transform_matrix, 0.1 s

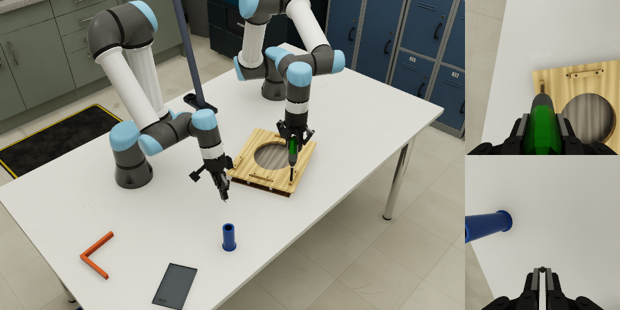R 467 -308 116, 31 -4 -95, -90 29 -31, 6. L 554 -49 227, 2 -3 -100, -97 -25 -1, 30. Camera 1286 -1002 1202, -56 51 -65, 69 72 -3
right matrix: -0.290 -0.904 0.314 0.467 -0.956 0.292 -0.043 -0.308 -0.053 -0.312 -0.949 0.116; gripper: 0.006
left matrix: 0.255 -0.967 0.018 0.554 -0.967 -0.255 -0.025 -0.049 0.029 -0.011 -1.000 0.227; gripper: 0.030

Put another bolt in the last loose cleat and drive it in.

right matrix: -0.179 -0.948 0.262 0.451 -0.982 0.156 -0.106 -0.265 0.060 -0.276 -0.959 0.120; gripper: 0.000
left matrix: 0.255 -0.967 0.015 0.553 -0.967 -0.255 -0.019 -0.048 0.022 -0.010 -1.000 0.224; gripper: 0.018
